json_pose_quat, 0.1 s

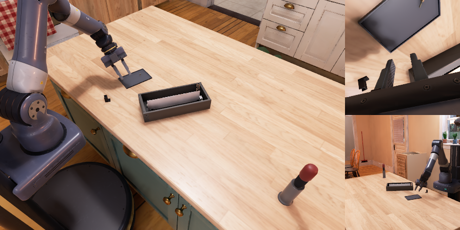R 503 -26 67, -3 -56 -83, 79 -52 32, 33. Base. Camera -132 -682 748, 58 35 -74, 53 -85 0
{"arm": {"position": [0.503, -0.026, 0.067], "rotation": [0.256, 0.862, 0.415, -0.140], "gripper": 0.033}, "base": [0.000, 0.000, 0.000]}

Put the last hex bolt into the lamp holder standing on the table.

{"arm": {"position": [0.543, -0.028, 0.060], "rotation": [0.156, 0.922, 0.343, -0.084]}}
